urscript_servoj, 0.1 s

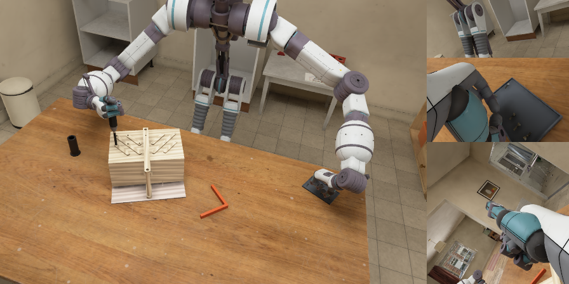R joints 32 40 -9 101 130 -58 16, 626 -188 365, -34 94 8, 94 34 5, 0, tips 85 117 98, 32 47 80, 7 44 72. L joints 54 69 -55 69 103 -101 -136, 469 641 35, -10 4 -99, 67 74 -4, 0, tips 24 -47 133, 27 -71 135, 9 -54 93. Torso joints 515. Base. Camera 1587 381 1150, -74 -17 -65, -29 95 8
servoj([0.5667, 0.7062, -0.1603, 1.7605, 2.2650, -1.0151, 0.2861]) # right
rq_move(255) # right
set_thumb([0.085, 0.117, 0.098]) # right
set_index([0.032, 0.047, 0.080]) # right
set_middle([0.007, 0.044, 0.072]) # right
servoj([0.9474, 1.1986, -0.9645, 1.2098, 1.7891, -1.7679, -2.3693]) # left
rq_move(255) # left
set_thumb([0.024, -0.047, 0.133]) # left
set_index([0.027, -0.071, 0.135]) # left
set_middle([0.009, -0.054, 0.093]) # left
set_torso([0.515])
set_base([0.000, 0.000, 0.0000])

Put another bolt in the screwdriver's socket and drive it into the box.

servoj([0.5630, 0.7009, -0.1584, 1.7552, 2.2715, -1.0170, 0.2850]) # right
set_thumb([0.084, 0.118, 0.099]) # right
set_index([0.032, 0.048, 0.075]) # right
set_middle([0.007, 0.047, 0.069]) # right
servoj([0.9712, 1.1930, -1.0080, 1.1947, 1.7821, -1.7546, -2.3918]) # left
set_base([0.000, 0.000, 0.0001])
